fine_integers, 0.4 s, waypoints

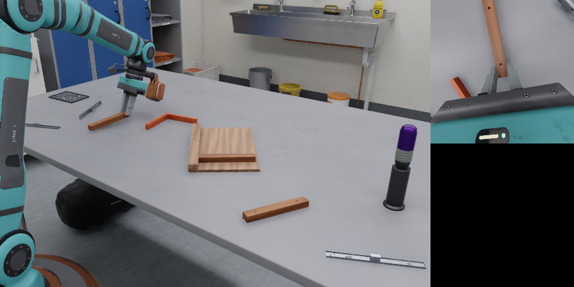R 563 384 35, -36 -8 -93, -21 98 0, 22. Base. Camera 89 -969 526, 49 77 -41, 84 -54 -1
56282,38419,3536,2931,-27452,568,2226,0,0,0

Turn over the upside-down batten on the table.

55885,38372,11319,3441,-32197,-134,2051,2,1,0
